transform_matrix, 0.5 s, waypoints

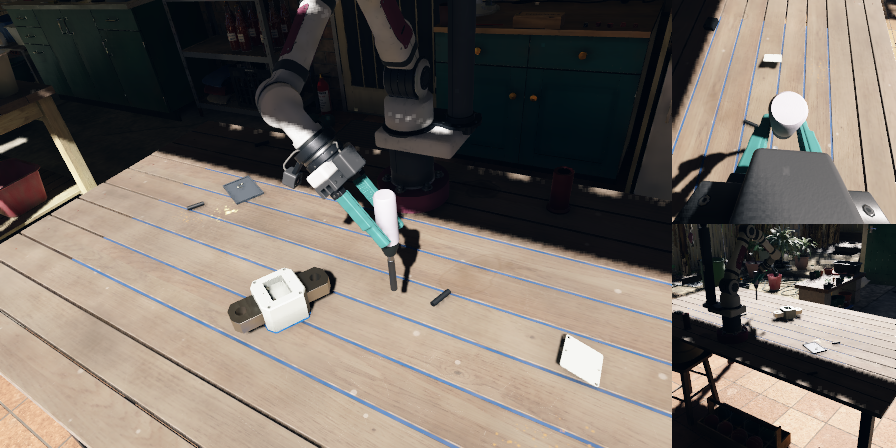R 391 158 215, -2 64 -76, 100 2 -1, 33. Camera 872 454 650, -63 -51 -59, -54 83 -14
matrix: -0.005 1.000 -0.019 0.391 0.764 0.016 0.645 0.158 0.645 -0.012 -0.764 0.215; gripper: 0.033

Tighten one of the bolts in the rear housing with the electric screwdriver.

matrix: 0.255 0.946 0.199 0.457 0.721 -0.323 0.613 0.009 0.644 -0.012 -0.765 0.209; gripper: 0.000
